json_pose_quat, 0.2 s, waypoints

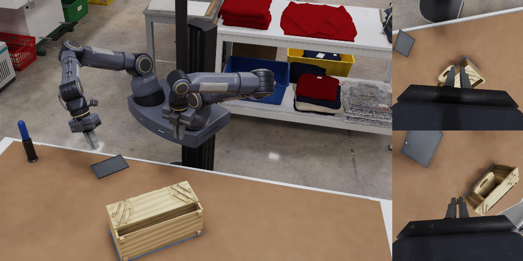R 541 72 237, 2 43 -90, -41 83 39, 6. L 345 332 313, 0 -1 -100, -26 97 -1, 11. Base. Camera 1134 1082 1186, -60 -51 -62, -66 75 2
{"right": {"position": [0.541, 0.072, 0.237], "rotation": [0.057, -0.202, 0.954, 0.215], "gripper": 0.006}, "left": {"position": [0.345, 0.332, 0.313], "rotation": [0.002, 0.130, -0.992, 0.004], "gripper": 0.011}, "base": [0.000, 0.000, 0.000]}

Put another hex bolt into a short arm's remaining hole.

{"right": {"position": [0.582, 0.093, 0.257], "rotation": [0.141, -0.285, 0.929, 0.192], "gripper": 0.000}}
